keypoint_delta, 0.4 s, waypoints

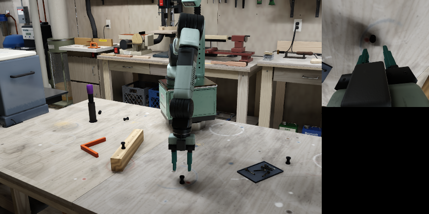R 60 579 1057, -1 99 -11, -99 0 14, 44. Camera 627, -1 31 95, 100 3 0

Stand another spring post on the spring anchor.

R496498456503502525503502525
